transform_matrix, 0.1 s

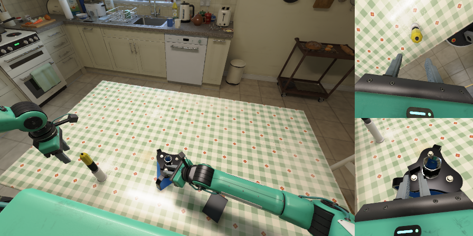R 434 143 112, 23 76 -61, 96 -28 0, 19. L 329 516 274, 0 0 -100, -73 -68 0, 52. Head 14 46. Camera 132 22 800, 67 17 -72, 24 -97 0
right matrix: 0.167 0.960 0.225 0.434 0.585 -0.281 0.761 0.143 0.794 0.004 -0.608 0.112; gripper: 0.019
left matrix: 0.680 -0.733 -0.002 0.329 -0.733 -0.680 -0.002 0.516 0.000 0.003 -1.000 0.274; gripper: 0.052
head: 0.245 0.803

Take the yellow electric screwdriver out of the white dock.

right matrix: 0.166 0.960 0.226 0.432 0.584 -0.280 0.762 0.141 0.794 0.005 -0.607 0.126
left matrix: 0.665 -0.747 -0.003 0.340 -0.747 -0.665 -0.003 0.506 0.000 0.004 -1.000 0.257
